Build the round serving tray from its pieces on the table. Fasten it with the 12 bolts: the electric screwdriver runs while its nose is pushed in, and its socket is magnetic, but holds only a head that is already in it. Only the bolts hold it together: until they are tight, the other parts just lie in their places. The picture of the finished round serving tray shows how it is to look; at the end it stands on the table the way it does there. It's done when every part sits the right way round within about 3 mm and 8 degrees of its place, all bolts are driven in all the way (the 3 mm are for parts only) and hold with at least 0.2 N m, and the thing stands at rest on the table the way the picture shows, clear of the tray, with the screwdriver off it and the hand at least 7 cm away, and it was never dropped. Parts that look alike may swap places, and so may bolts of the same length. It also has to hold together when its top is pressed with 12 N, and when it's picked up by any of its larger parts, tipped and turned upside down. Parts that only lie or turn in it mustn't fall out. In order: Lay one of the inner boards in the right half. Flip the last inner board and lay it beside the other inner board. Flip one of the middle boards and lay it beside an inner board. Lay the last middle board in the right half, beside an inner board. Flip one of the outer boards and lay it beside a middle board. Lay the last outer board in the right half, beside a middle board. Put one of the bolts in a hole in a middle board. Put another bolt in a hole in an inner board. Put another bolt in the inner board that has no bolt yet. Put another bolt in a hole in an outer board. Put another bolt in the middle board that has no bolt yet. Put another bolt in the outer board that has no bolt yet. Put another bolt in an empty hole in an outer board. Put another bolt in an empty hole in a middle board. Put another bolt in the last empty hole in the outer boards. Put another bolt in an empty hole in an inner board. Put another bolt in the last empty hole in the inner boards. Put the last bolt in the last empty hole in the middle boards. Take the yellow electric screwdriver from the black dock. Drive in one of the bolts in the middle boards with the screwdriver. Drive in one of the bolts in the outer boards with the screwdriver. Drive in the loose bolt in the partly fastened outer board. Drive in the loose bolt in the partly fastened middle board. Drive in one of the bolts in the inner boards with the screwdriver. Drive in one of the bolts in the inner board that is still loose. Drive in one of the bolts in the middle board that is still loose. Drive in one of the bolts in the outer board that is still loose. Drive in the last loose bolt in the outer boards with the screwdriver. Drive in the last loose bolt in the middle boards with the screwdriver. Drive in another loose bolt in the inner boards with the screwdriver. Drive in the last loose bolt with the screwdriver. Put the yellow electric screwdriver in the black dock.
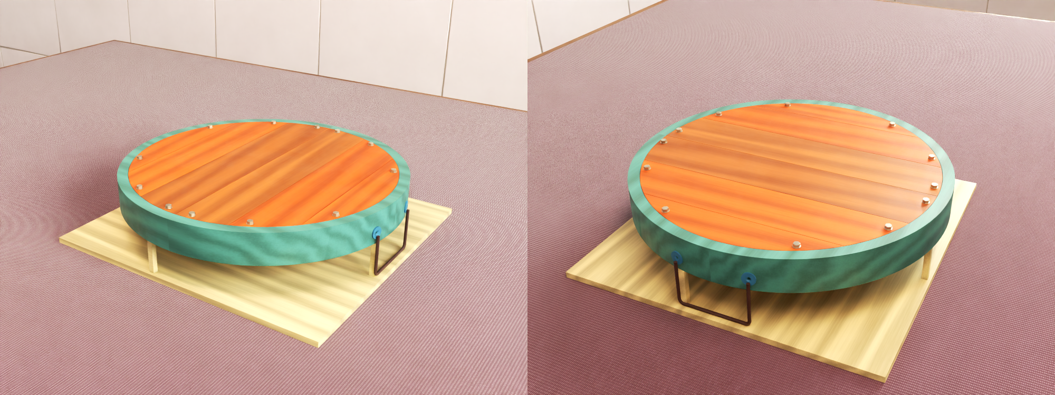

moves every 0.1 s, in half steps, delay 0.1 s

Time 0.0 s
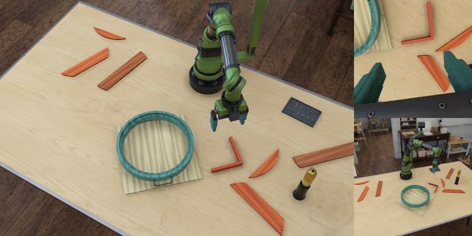C555 R546797446500600500596500529094e538737523

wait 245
R500500500500500500486
R506502501500502500500
R516508500500508500500
R535518502500516500500
R558528501500526500500
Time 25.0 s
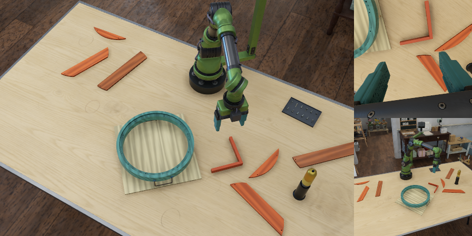C555 R549799446500600500597500525080e539737523

R577538503500536500500
R587544504500542500500
R593544503500544500500
R596542504500546500500
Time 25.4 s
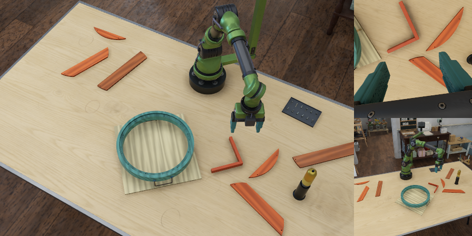C555 R565807447500600500600500499080e543739521

R596540504500546498500
R594542505500544498500
R593546503500544500500
R596548504500544500500
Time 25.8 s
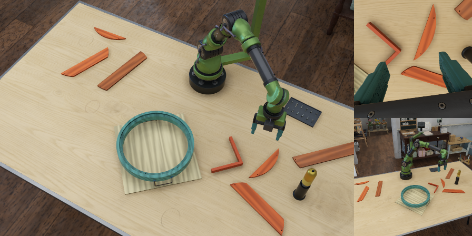C555 R586816448500600500594500466080e551742517

R596546504500544498500
R594546505498544499500
R593544503498544500500
R593544503500546500500
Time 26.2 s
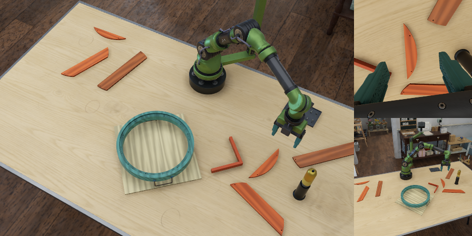C555 R606826449500600500578500438080e563749512

R593544503500546498500
R593544503500544498500
R593544503500544498500
R593544503500544500500
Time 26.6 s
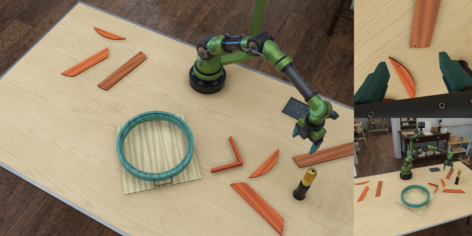C555 R629836450500600500550500414080e579763507

R583540503498540500500
R568536501498532499500
R545532498500520498500
R522532499500510498500
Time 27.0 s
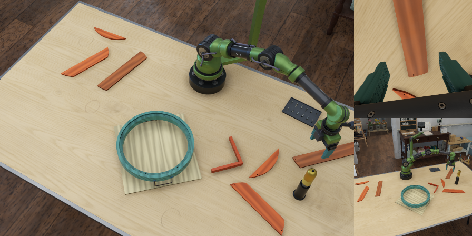C555 R642844450500600500530500405080e587775506

R506522499
hold
R500502498
hold
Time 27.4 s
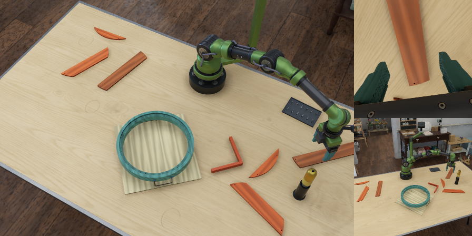C555 R644847450501600500527500404080e589779505

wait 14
R500500502500500500489
R505510503
R509522504
R520540506
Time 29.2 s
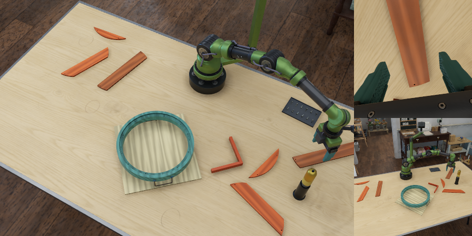C555 R645850451500600500527500404073e590780505

R529550508
R524550507
R515542505500500500500
R509530502
